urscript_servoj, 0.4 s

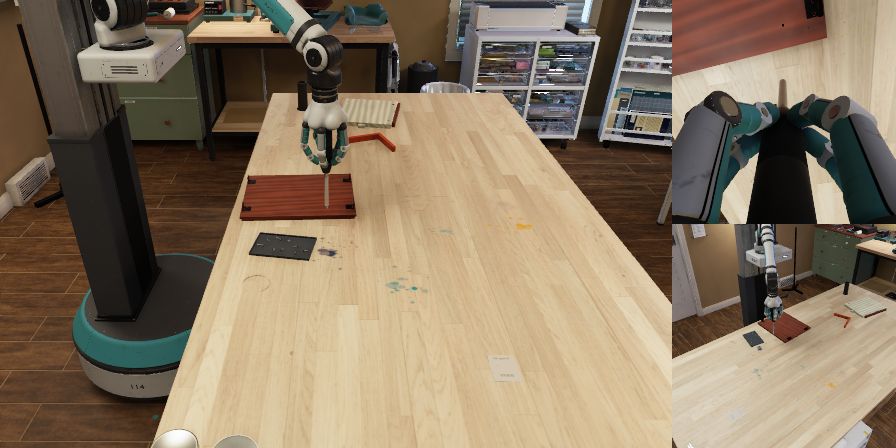R joints 31 56 71 1 53 32, 633 -340 951, 2 1 -100, 44 -90 0, 25, tips 0 -20 146, 17 -5 146, 12 16 146, -13 18 146, -21 -7 146. Torso joints 780. Base. Camera 683 -1569 1505, -2 86 -52, 100 2 0
servoj([0.5437, 0.9739, 1.2331, 0.0243, 0.9235, 0.5584])
rq_move(214)
set_thumb([0.000, -0.020, 0.146])
set_index([0.017, -0.005, 0.146])
set_middle([0.012, 0.016, 0.146])
set_ring([-0.013, 0.018, 0.146])
set_little([-0.021, -0.007, 0.146])
set_torso([0.780])
set_base([0.000, 0.000, 0.0000])

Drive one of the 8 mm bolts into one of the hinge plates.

servoj([0.4798, 1.0012, 1.1779, 0.0118, 0.9691, 0.0820])
rq_move(239)
set_thumb([-0.002, 0.006, 0.130])
set_index([-0.017, 0.006, 0.119])
set_middle([-0.008, -0.011, 0.122])
set_ring([0.008, -0.016, 0.115])
set_little([0.013, 0.008, 0.119])
set_base([0.000, 0.000, 0.0001])
